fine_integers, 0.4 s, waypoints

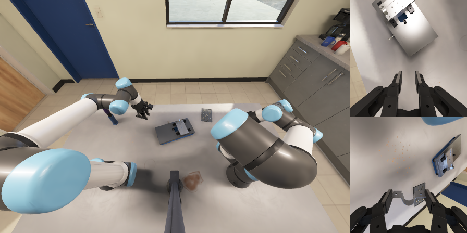R 357 -443 919, 14 53 -84, 21 81 55, 66. L 423 196 957, -1 -25 -97, -96 28 -6, 28. Camera -86 -1 1616, 60 -1 -80, -1 -100 0
35746,-44256,91892,3674,29195,8725,6606,42257,19567,95661,17697,-23843,2885,2788

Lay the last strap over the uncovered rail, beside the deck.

39957,-35393,93528,-2941,28072,8988,5618,43565,13721,97057,21927,-17163,3448,2789
